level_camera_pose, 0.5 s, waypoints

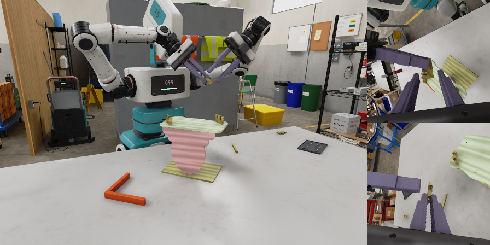R 90 86 965, 70 68 -23, -71 69 -13, 9. L 125 67 943, -69 71 -15, 69 70 16, 43. Base. Camera 409, 0 27 96, 100 0 0
R523522491570568477429569487009 L531517486431571485569570516043 B500500500

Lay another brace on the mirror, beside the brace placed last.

R513531482530587462418544536000 L555526499444579476565560547050
